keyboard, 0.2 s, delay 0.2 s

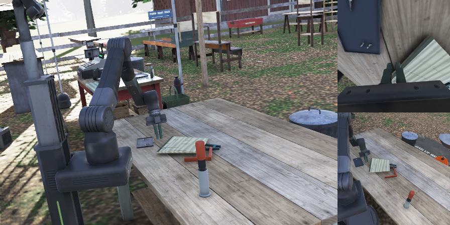R -132 688 1964, 9 95 -31, 96 0 27, 9. Base. Camera 740, -3 27 96, 99 11 0

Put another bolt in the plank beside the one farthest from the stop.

> a6 w9 k4 e7 l1
